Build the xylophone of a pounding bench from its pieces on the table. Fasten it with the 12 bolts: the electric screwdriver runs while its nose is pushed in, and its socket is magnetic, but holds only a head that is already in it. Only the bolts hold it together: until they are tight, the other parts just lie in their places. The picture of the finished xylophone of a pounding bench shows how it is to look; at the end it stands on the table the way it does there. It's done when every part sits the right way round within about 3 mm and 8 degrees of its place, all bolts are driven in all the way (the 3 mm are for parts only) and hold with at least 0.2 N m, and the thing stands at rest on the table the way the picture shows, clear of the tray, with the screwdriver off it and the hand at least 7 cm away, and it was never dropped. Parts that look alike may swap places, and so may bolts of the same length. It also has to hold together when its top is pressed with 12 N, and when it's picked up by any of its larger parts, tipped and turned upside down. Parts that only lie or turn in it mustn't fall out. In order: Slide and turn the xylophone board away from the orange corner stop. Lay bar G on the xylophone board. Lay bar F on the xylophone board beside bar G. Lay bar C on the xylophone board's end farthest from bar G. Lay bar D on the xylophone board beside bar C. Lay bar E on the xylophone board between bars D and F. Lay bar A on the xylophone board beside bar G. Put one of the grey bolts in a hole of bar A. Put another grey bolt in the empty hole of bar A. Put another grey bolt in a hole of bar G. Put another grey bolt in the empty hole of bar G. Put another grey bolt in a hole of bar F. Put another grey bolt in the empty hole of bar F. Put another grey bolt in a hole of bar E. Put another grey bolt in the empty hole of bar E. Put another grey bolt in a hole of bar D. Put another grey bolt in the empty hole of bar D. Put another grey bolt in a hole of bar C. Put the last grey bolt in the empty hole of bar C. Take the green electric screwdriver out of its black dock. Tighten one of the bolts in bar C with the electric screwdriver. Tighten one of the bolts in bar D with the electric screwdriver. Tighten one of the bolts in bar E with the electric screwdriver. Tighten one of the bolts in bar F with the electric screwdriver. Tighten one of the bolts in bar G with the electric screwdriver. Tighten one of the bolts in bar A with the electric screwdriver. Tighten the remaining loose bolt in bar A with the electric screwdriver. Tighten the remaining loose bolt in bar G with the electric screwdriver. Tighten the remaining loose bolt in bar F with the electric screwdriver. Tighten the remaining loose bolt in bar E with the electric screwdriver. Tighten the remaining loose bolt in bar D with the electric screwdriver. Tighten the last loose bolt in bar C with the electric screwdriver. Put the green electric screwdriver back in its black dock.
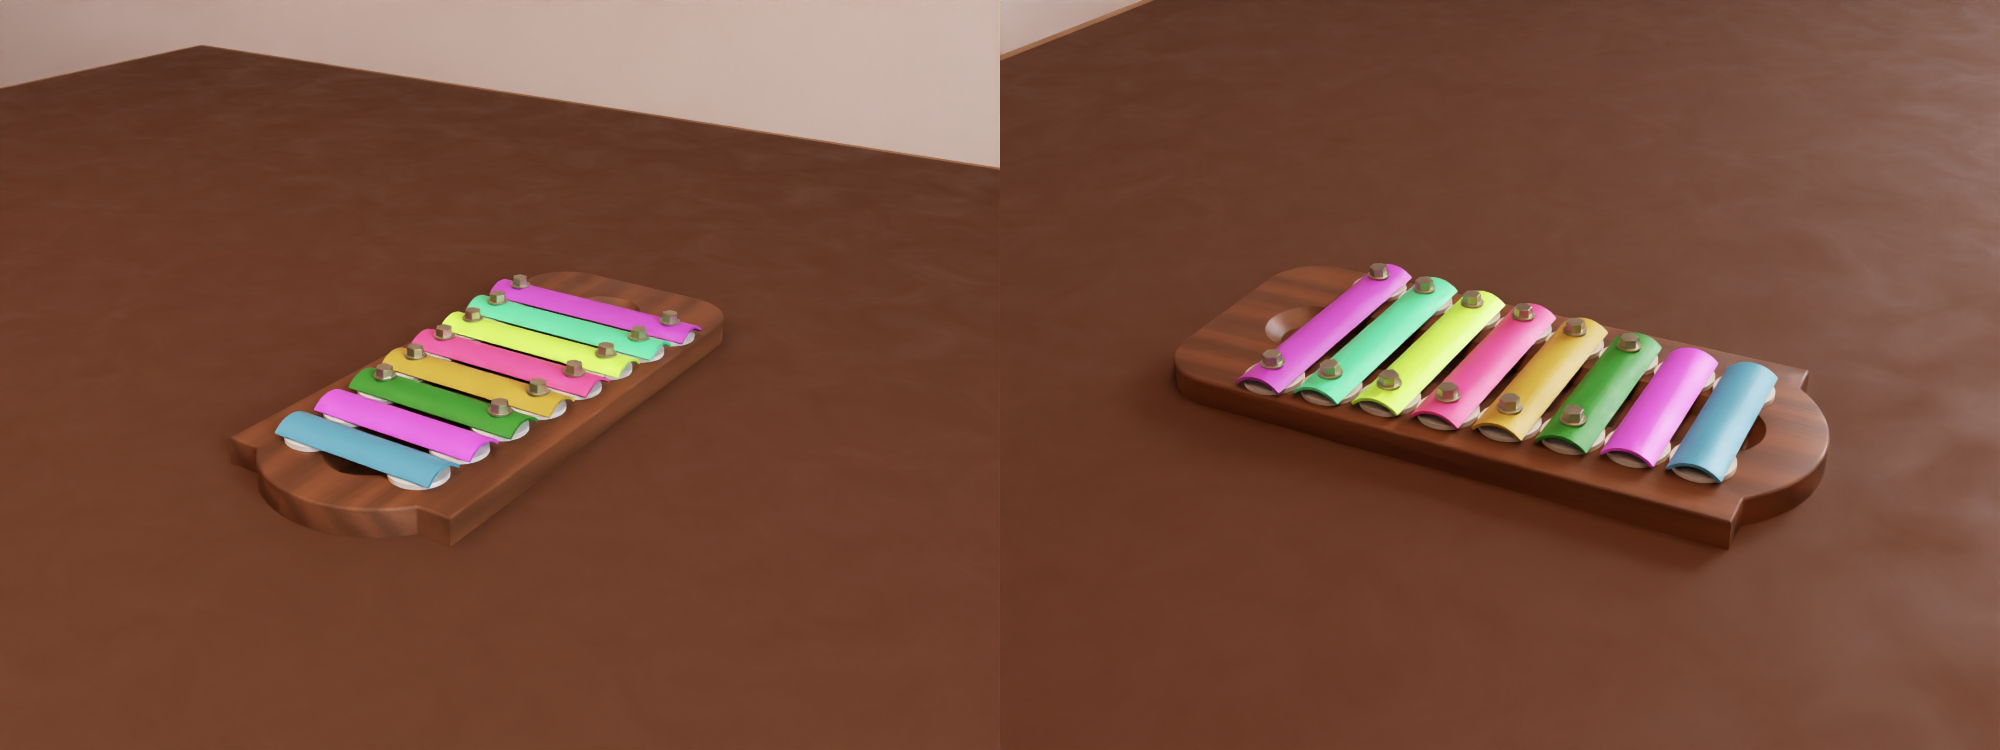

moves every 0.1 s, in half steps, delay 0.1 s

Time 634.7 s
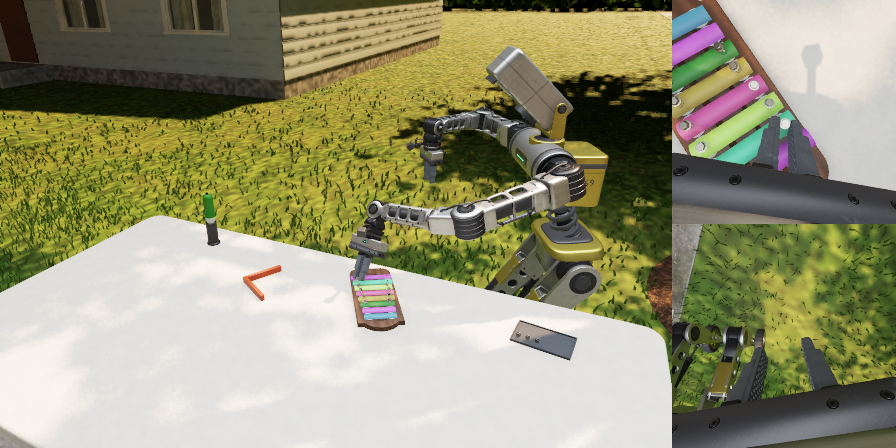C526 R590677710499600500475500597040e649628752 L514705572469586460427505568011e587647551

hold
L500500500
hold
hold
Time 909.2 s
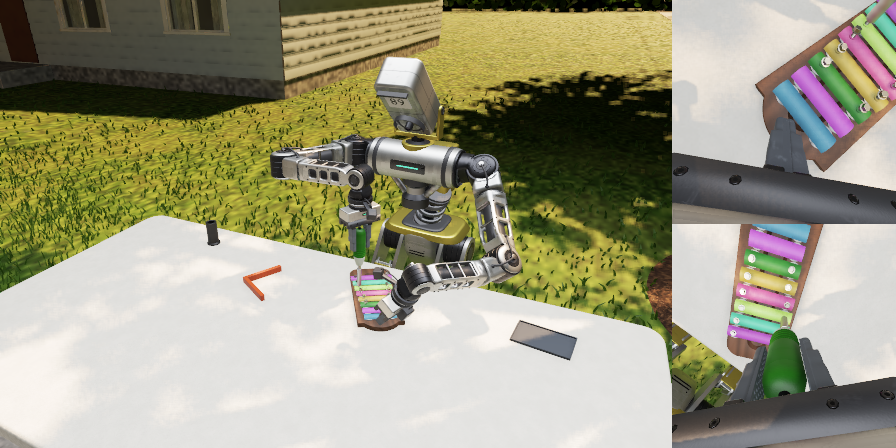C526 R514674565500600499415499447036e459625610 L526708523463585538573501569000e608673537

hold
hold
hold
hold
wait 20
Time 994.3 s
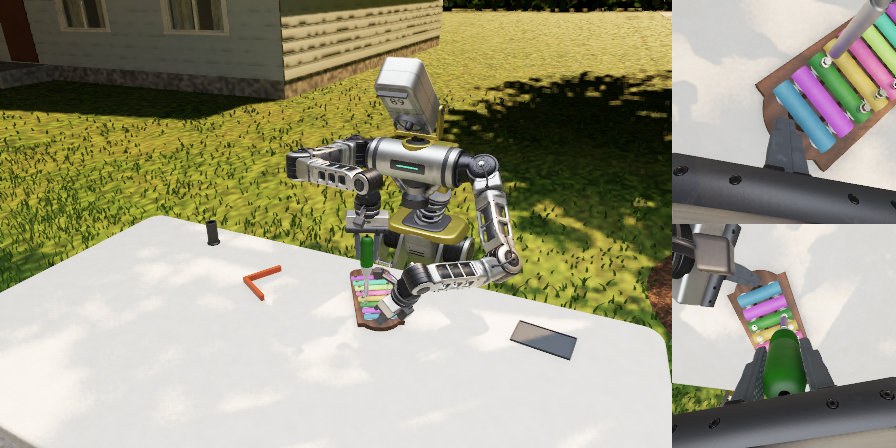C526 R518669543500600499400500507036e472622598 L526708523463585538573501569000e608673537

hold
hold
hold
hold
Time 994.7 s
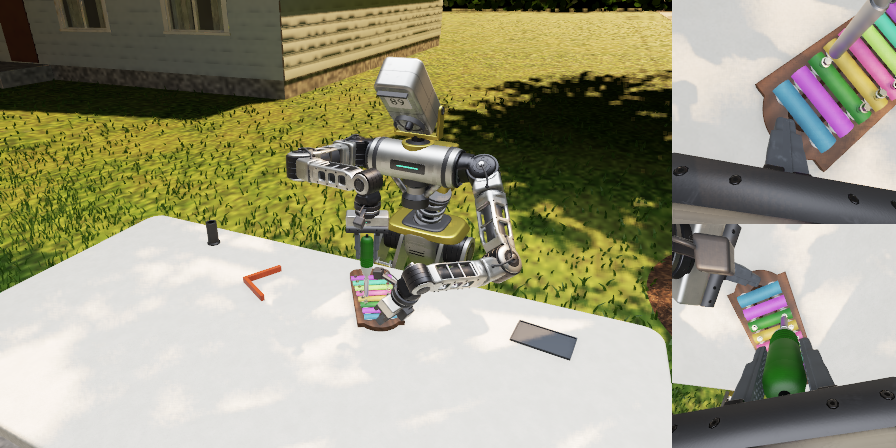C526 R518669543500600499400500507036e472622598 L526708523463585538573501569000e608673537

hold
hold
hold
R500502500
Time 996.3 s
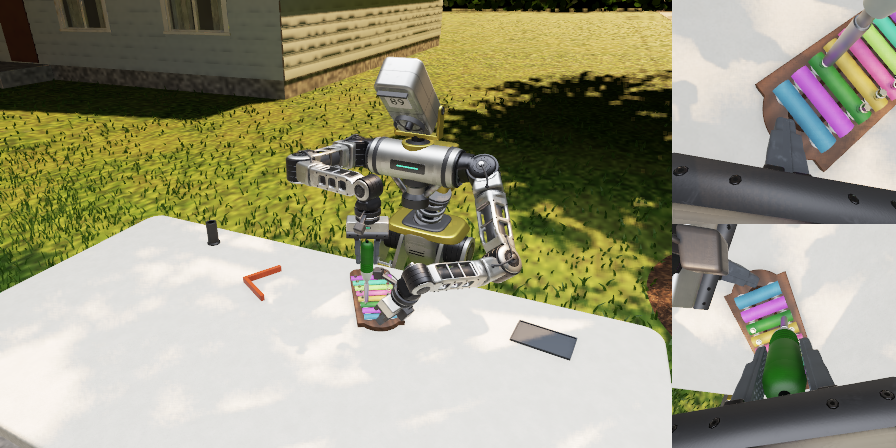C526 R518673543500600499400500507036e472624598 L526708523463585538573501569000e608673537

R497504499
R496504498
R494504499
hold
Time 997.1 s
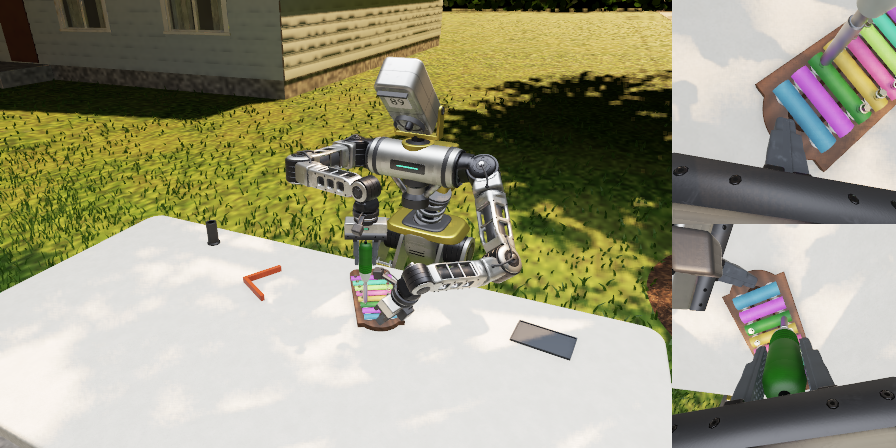C526 R517674543500600500400500507036e471624599 L526708523463585538573501569000e608673537

hold
hold
hold
hold
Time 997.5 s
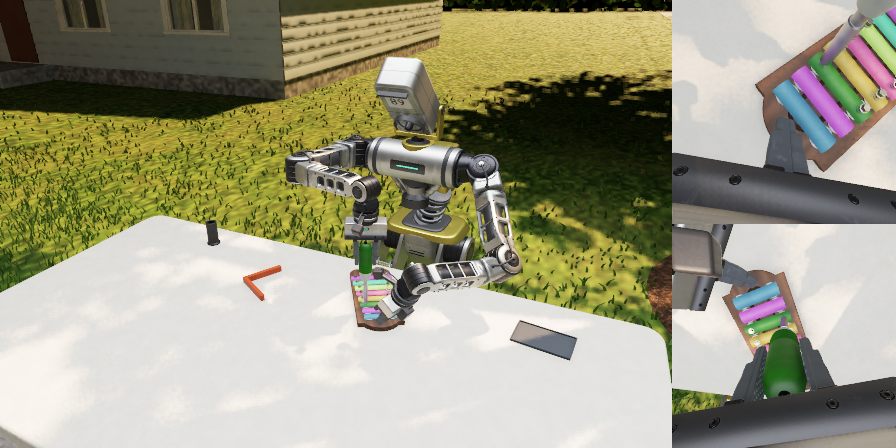C526 R517674543500600500400500507036e471624599 L526708523463585538573501569000e608673537

hold
hold
hold
hold
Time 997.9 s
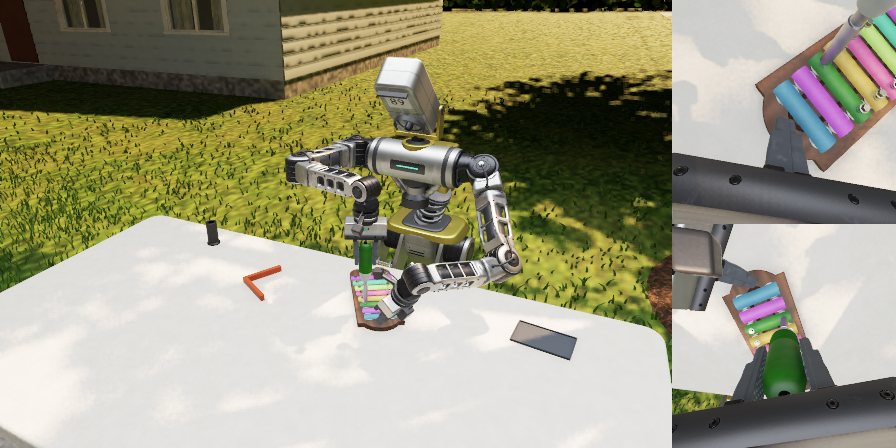C526 R517674543500600500400500507036e471624599 L526708523463585538573501569000e608673537

hold
hold
hold
hold
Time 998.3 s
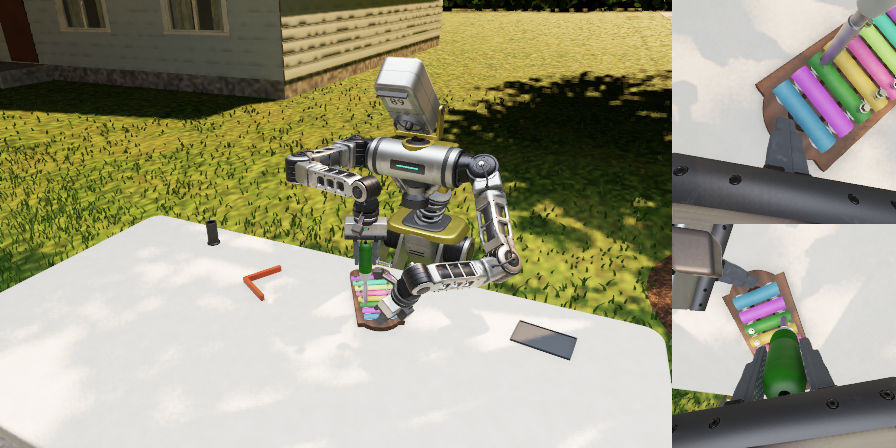C526 R517674543500600500400500507036e471624599 L526708523463585538573501569000e608673537

hold
hold
hold
hold
hold
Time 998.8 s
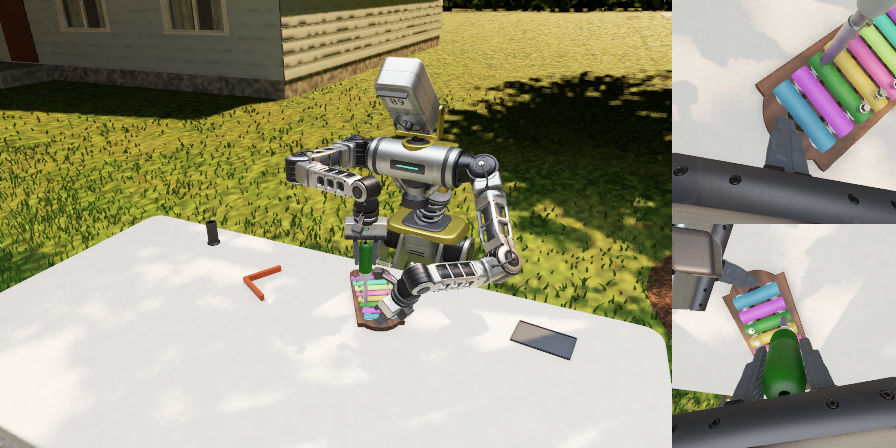C526 R517674543500600500400500507036e471624599 L526708523463585538573501569000e608673537

hold
hold
hold
hold
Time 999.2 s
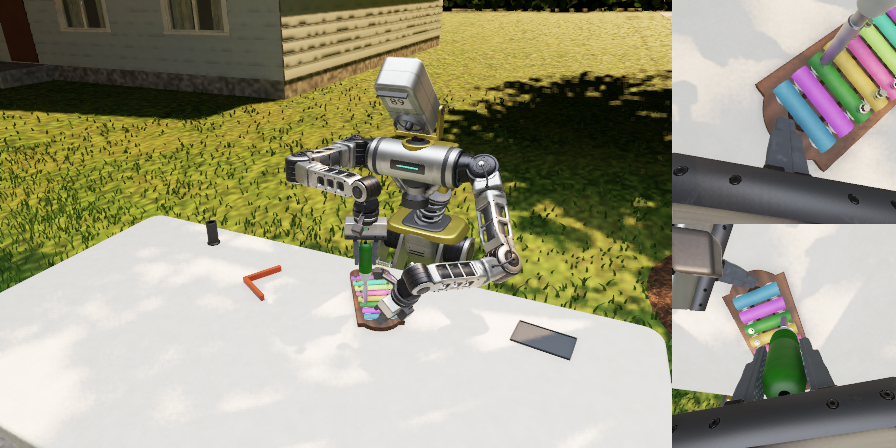C526 R517674543500600500400500507036e471624599 L526708523463585538573501569000e608673537

hold
hold
hold
R500498500
hold
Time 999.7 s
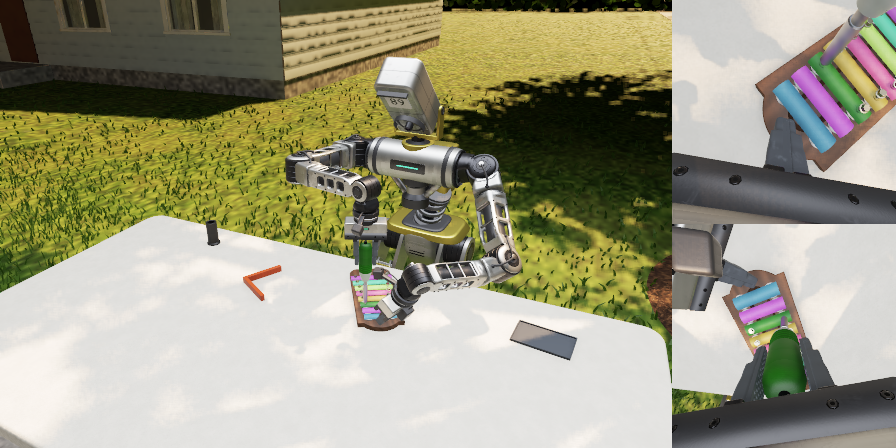C526 R517674543500600499400500507036e471624599 L526708523463585538573501569000e608673537

R502500499
R500502500
R500504500
hold
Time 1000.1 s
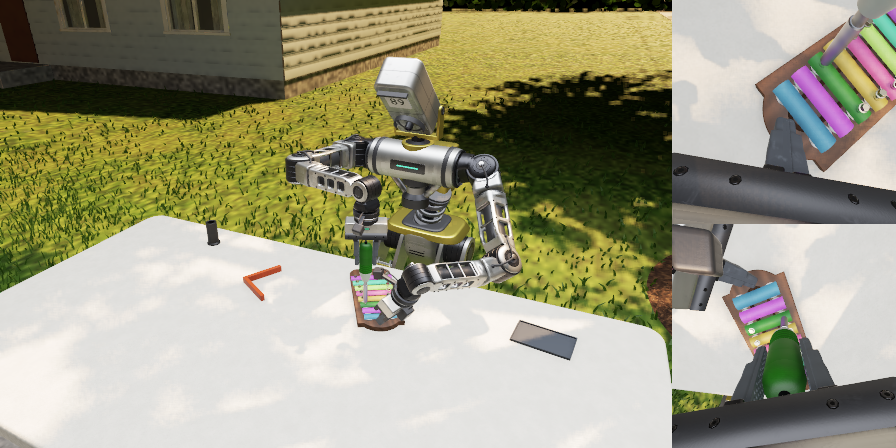C526 R517674543500600499400500507036e471624599 L526708523463585538573501569000e608673537

hold
hold
hold
hold
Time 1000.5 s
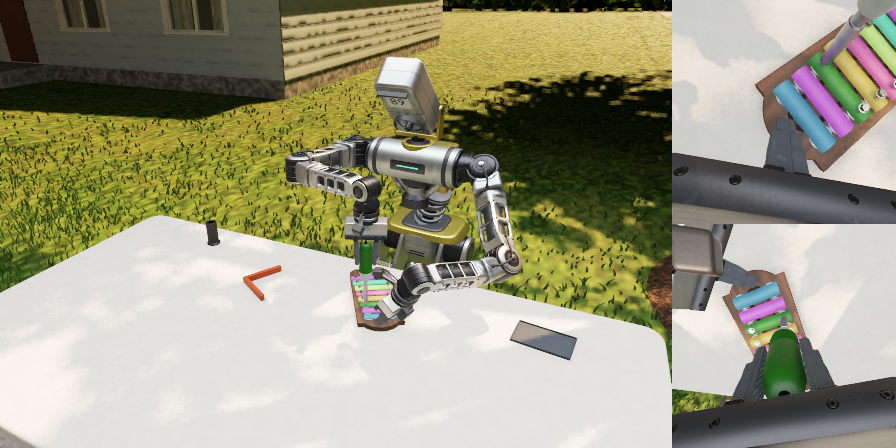C526 R517674543500600499400500507036e471624598 L526708523463585538573501569000e608673537

hold
hold
hold
hold
hold
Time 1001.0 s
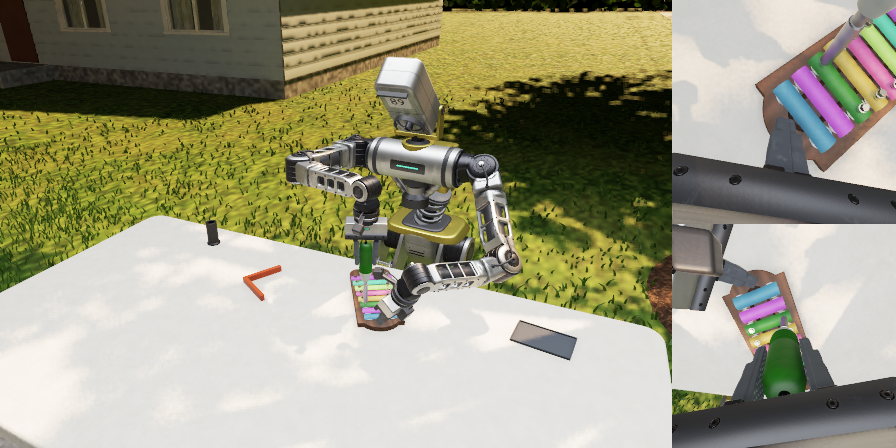C526 R517674543500600499400500507036e471624599 L526708523463585538573501569000e608673537

hold
hold
hold
hold
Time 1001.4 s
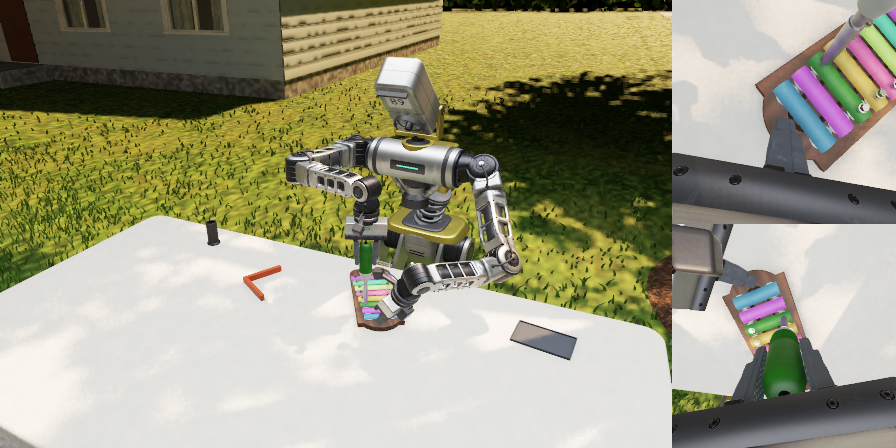C526 R517674543500600499400500507036e471624599 L526708523463585538573501569000e608673537

hold
hold
hold
hold
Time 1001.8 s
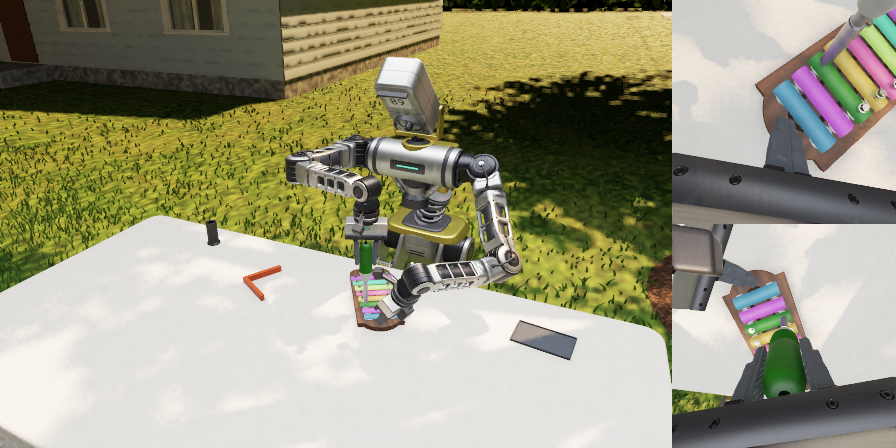C526 R517674543500600499400500507036e471624599 L526708523463585538573501569000e608673537

hold
hold
hold
hold
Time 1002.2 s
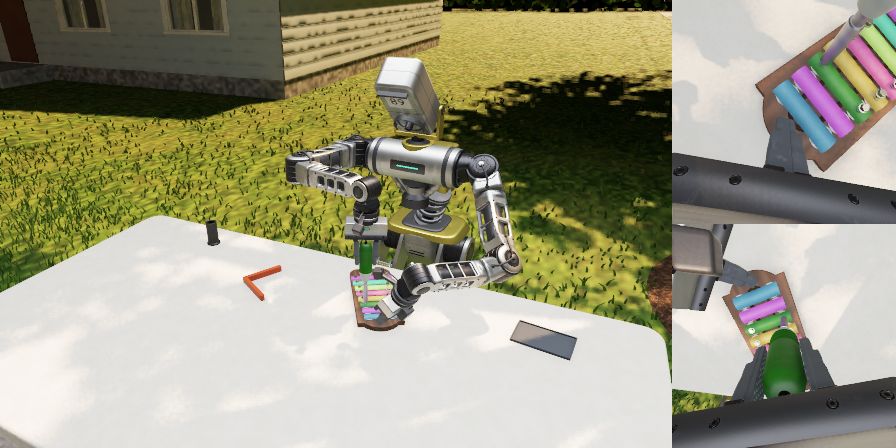C526 R517674543500600499400500507036e471624599 L526708523463585538573501569000e608673537

hold
hold
hold
hold
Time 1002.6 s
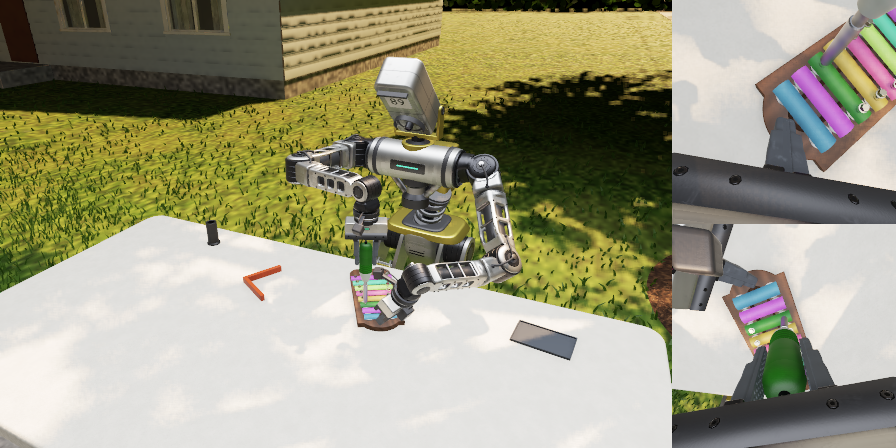C526 R517674543500600499400500507036e471624599 L526708523463585538573501569000e608673537

hold
hold
hold
hold
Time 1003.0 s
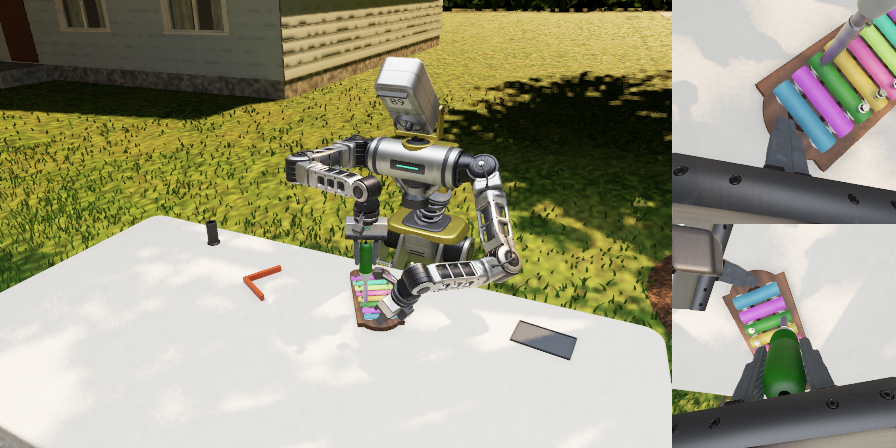C526 R517674543500600499400500507036e471624599 L526708523463585538573501569000e608673537

hold
R499506498
hold
R499508498
R501510497
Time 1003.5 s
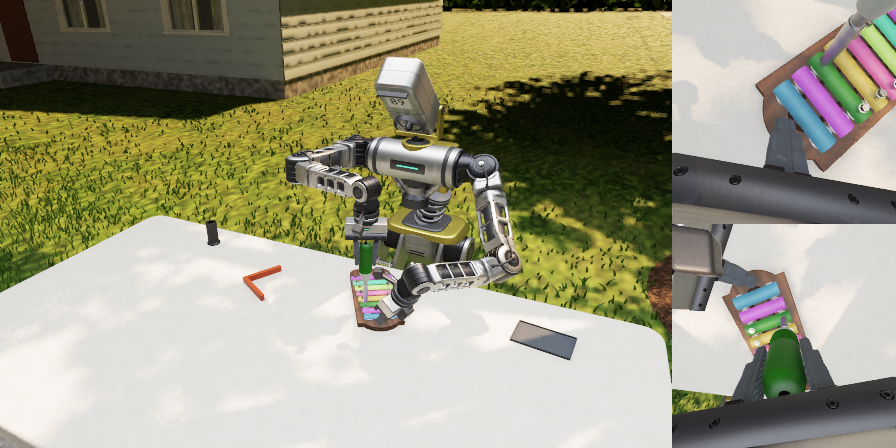C526 R517675543500600500400500507036e471624598 L526708523463585538573501569000e608673537

R501512497
R499512498
R499512498
R500514500
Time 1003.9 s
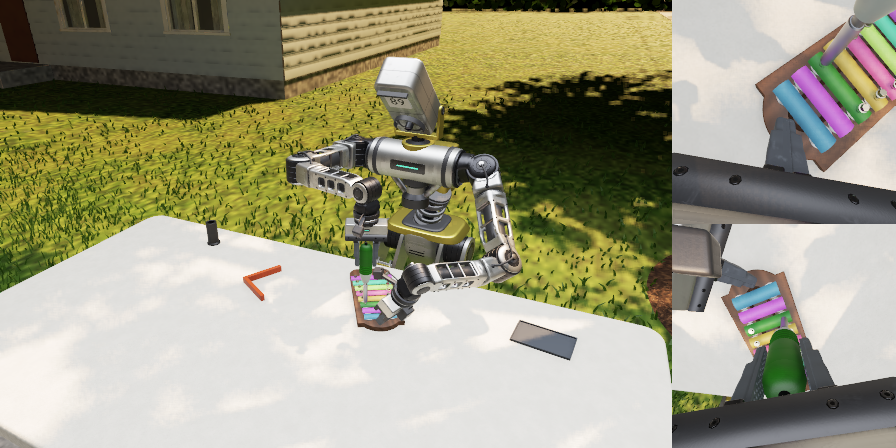C526 R517675543500600500400500507036e472625598 L526708523463585538573501569000e608673537

R500514500
R500514500500500500500
R499516498
hold
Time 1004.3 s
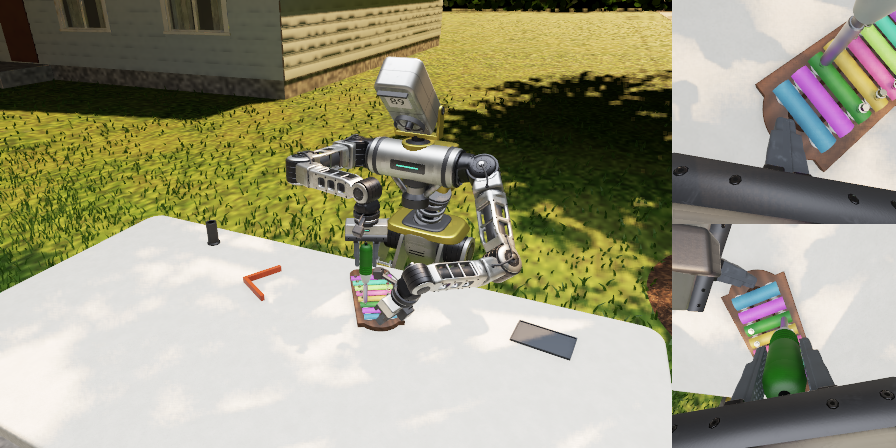C526 R517675543499600500400499507036e472625598 L526708523463585538573501569000e608673537

R499516498
R499518498
hold
R500518500
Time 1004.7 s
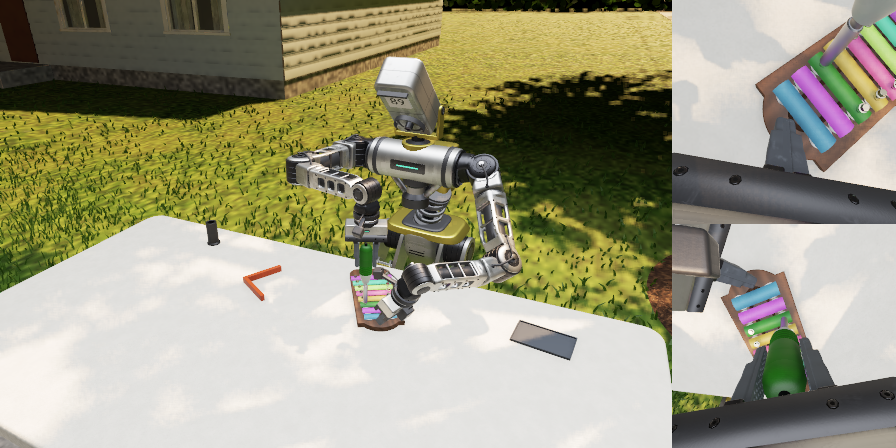C526 R517676543500600500400500507036e472625598 L526708523463585538573501569000e608673537

R500520500
R499520498
hold
hold
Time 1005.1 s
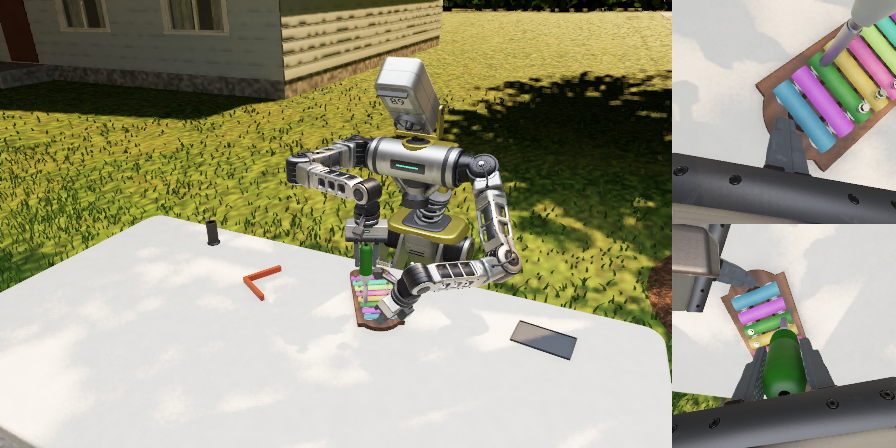C526 R517676543500600500400500507036e472625598 L526708523463585538573501569000e608673537

hold
hold
hold
hold
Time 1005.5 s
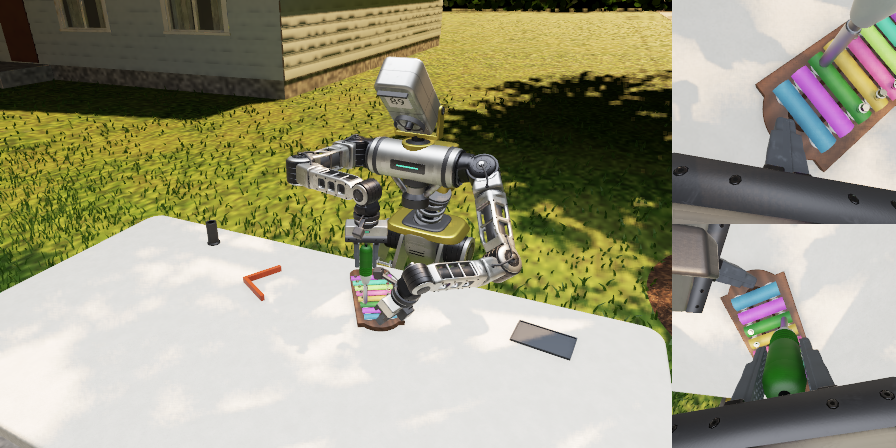C526 R517676543499600500400499507036e472625598 L526708523463585538573501569000e608673537

hold
hold
hold
hold
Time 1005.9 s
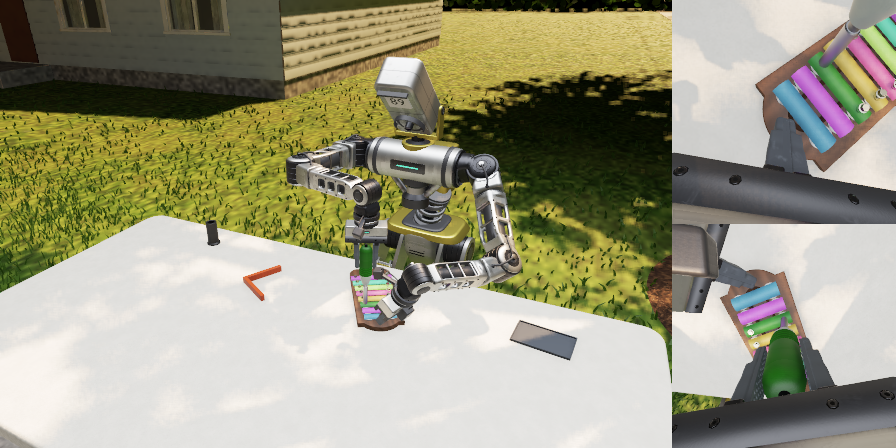C526 R517677543499600500400499507036e472625598 L526708523463585538573501569000e608673537

hold
hold
hold
hold
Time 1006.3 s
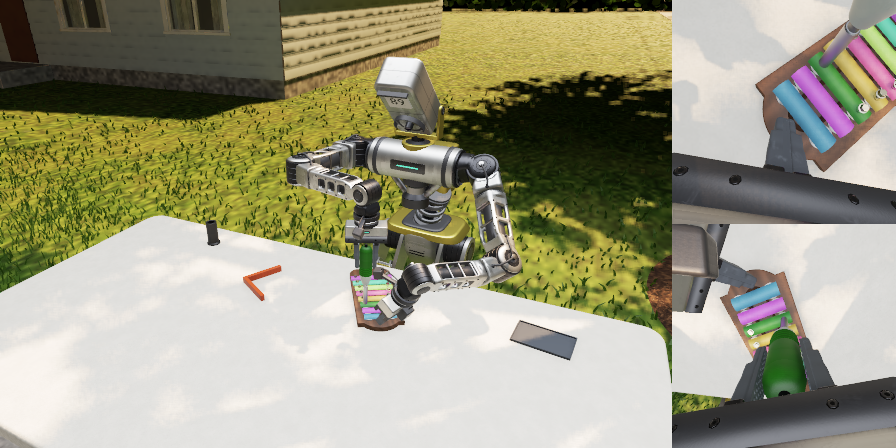C526 R517677543499600500400500507036e472625598 L526708523463585538573501569000e608673537

hold
hold
hold
hold
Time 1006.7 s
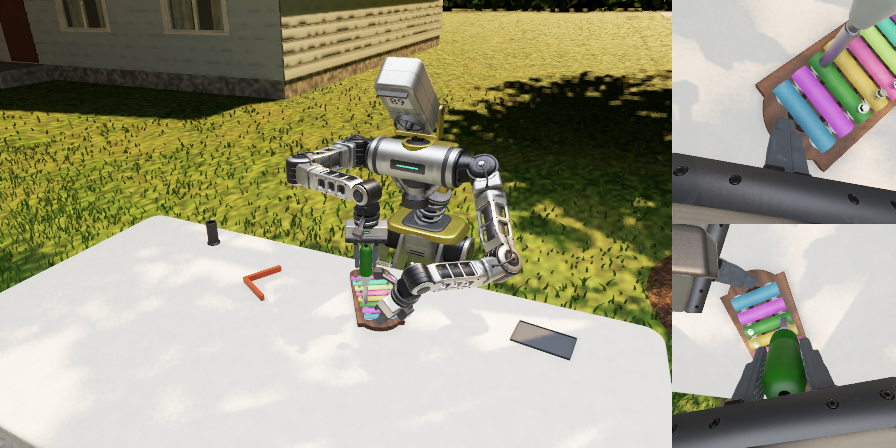C526 R517677543500600500400500507036e472625598 L526708523463585538573501569000e608673537

hold
hold
hold
hold
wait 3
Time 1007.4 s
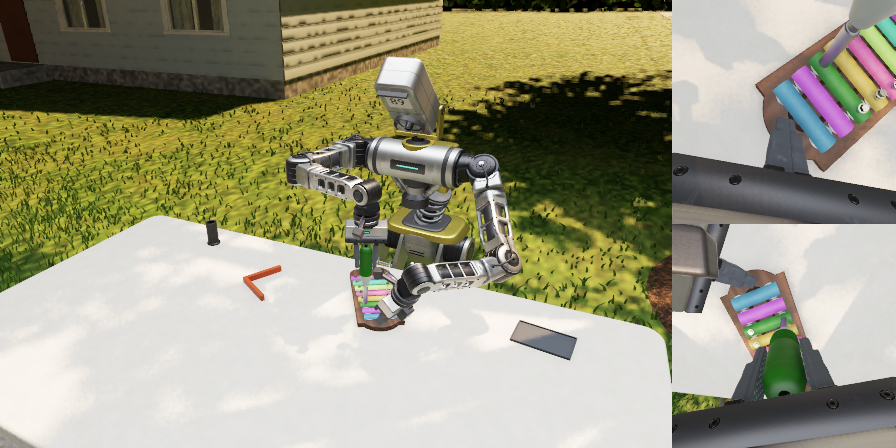C526 R517677543500600500400500507036e472625598 L526708523463585538573501569000e608673537

hold
hold
hold
hold
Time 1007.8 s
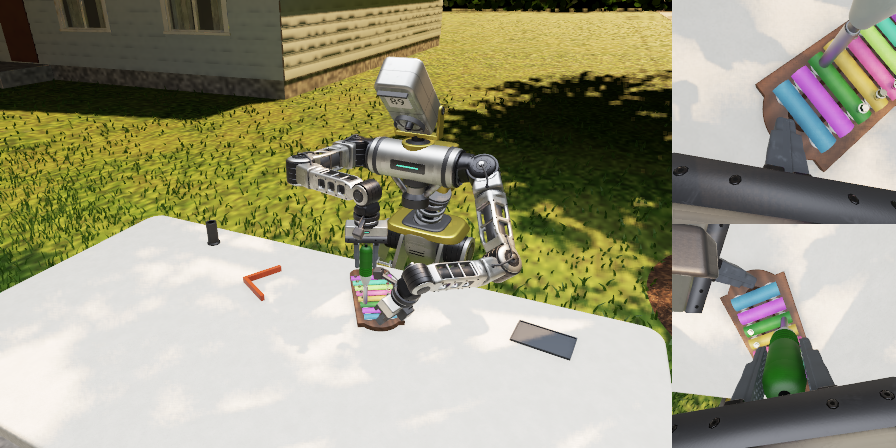C526 R517677543500600500400500507036e472625598 L526708523463585538573501569000e608673537

hold
hold
hold
hold
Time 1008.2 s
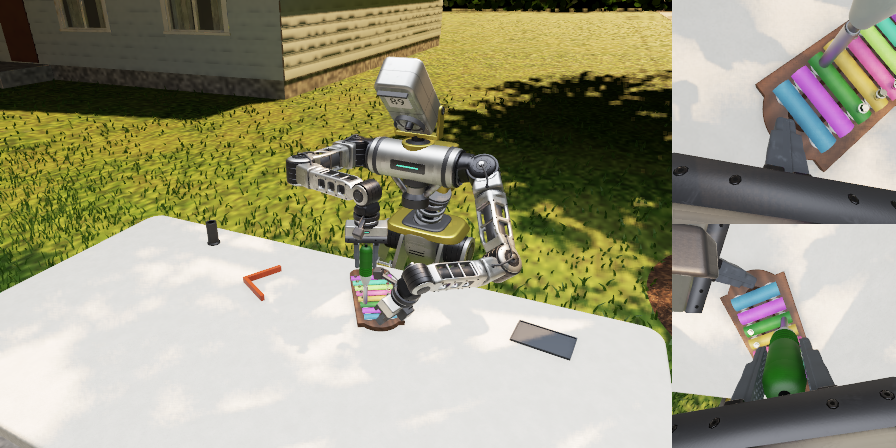C526 R517677543500600500400500507036e472625598 L526708523463585538573501569000e608673537

hold
hold
R500512500
R500504500
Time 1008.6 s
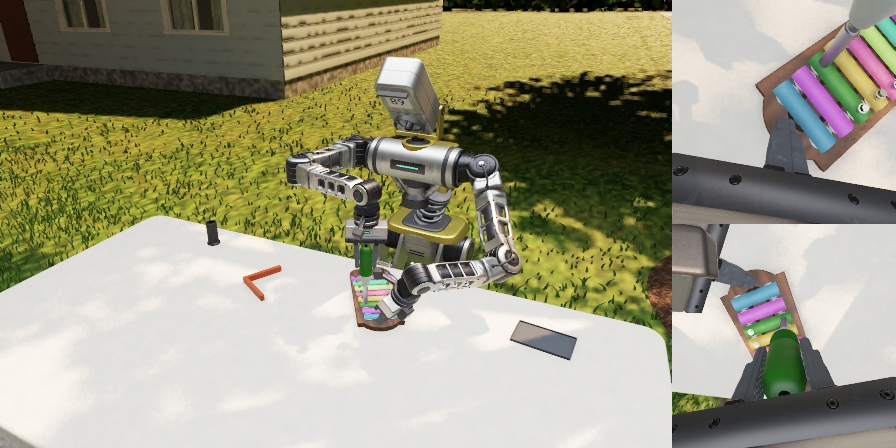C526 R517677543499600500400499507036e472625598 L526708523463585538573501569000e608673537

R498494501
R498480501
R499470498
R501460497
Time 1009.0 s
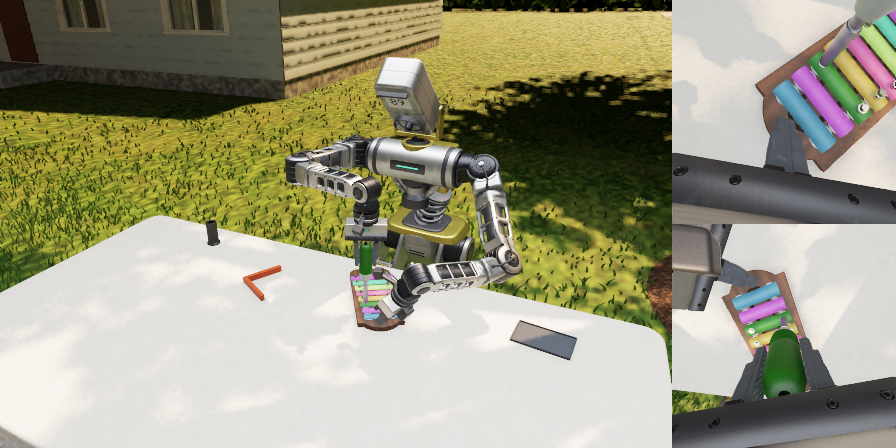C526 R517673543500600500400500507036e471623598 L526708523463585538573501569000e608673537

R501464494
R500474496
R499484498
R499492498
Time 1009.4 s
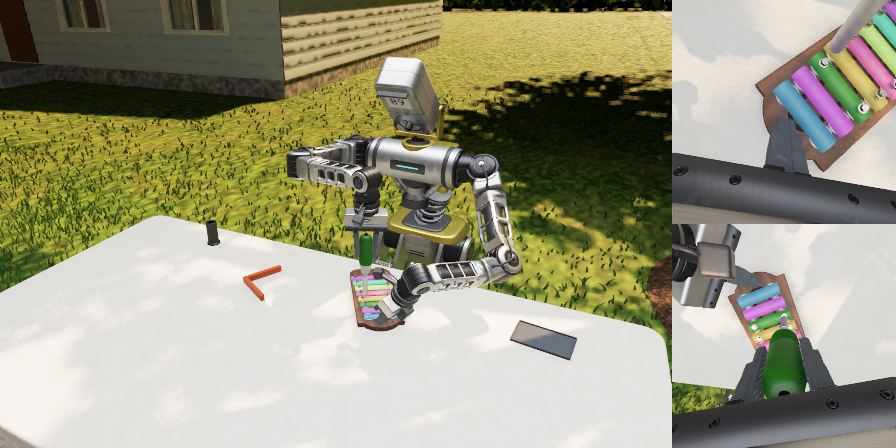C526 R517667543500600500400500507036e472620598 L526708523463585538573501569000e608673537

hold
hold
hold
hold
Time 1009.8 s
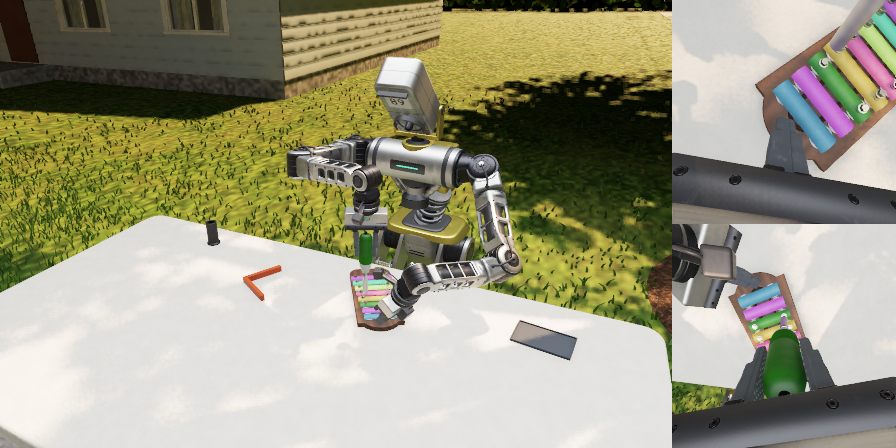C526 R517667542500600500400500507036e472620598 L526708523463585538573501569000e608673537

hold
hold
hold
hold
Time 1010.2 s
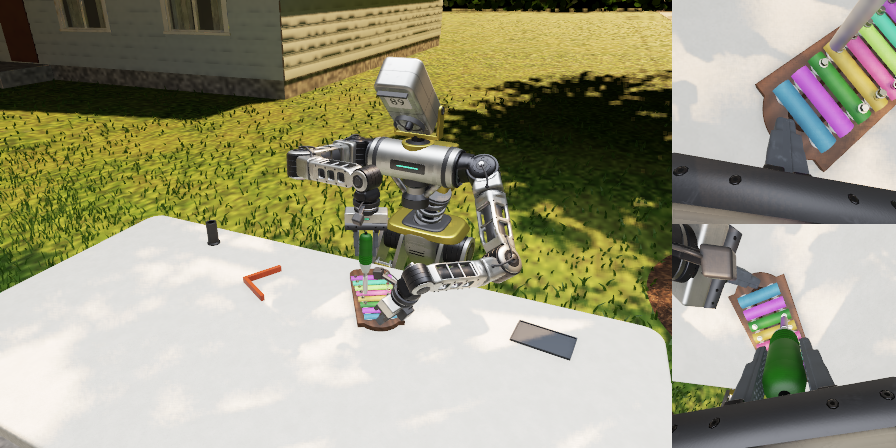C526 R517667542500600500400500507036e473620598 L526708523463585538573501569000e608673537

hold
hold
hold
hold
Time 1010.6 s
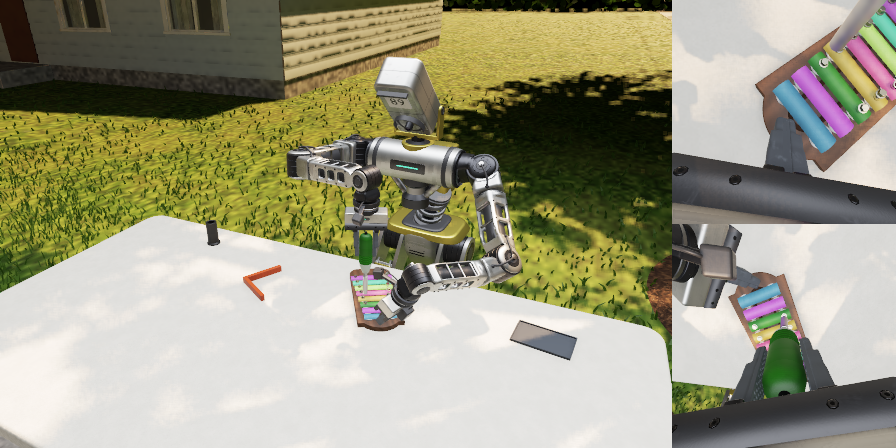C526 R517667542500600500400500507036e472620598 L526708523463585538573501569000e608673537

hold
hold
hold
hold
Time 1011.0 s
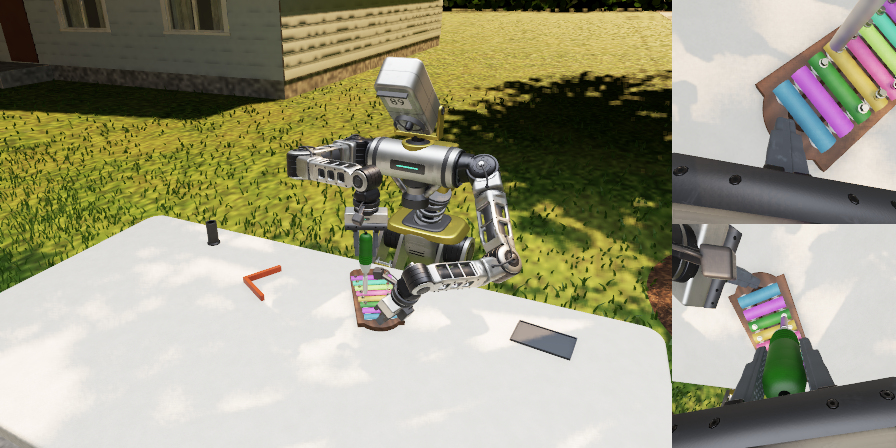C526 R517667542500600500400500507036e472620598 L526708523463585538573501569000e608673537

hold
hold
hold
hold
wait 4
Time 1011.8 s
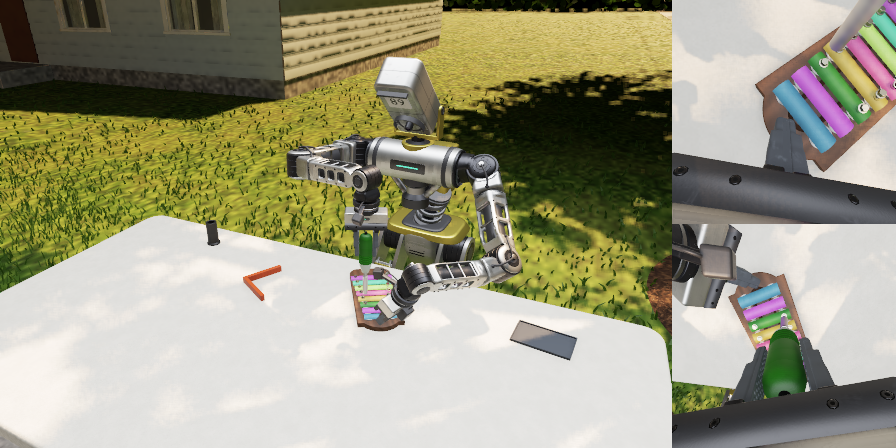C526 R517667542500600500400500507036e472620598 L526708523463585538573501569000e608673537

hold
hold
hold
hold
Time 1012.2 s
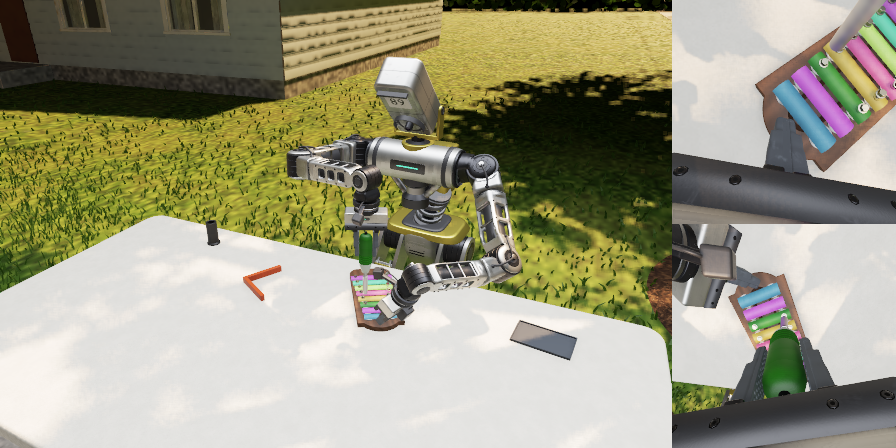C526 R517667542500600500400500507036e472620598 L526708523463585538573501569000e608673537

hold
hold
hold
hold
